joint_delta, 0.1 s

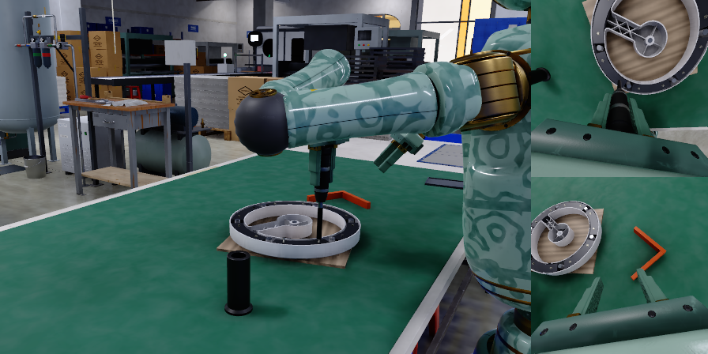R joints 50 48 -45 129 78 -86 43, 488 -133 136, 45 45 -77, 71 -71 0, 60. L joints 84 58 -67 132 135 -128 118, 389 232 179, 0 0 -100, -1 -100 0, 29. Torso joints 252. Base. Camera -213 941 417, 71 -66 -25, -67 -74 1

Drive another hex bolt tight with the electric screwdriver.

L495499501499494502497490
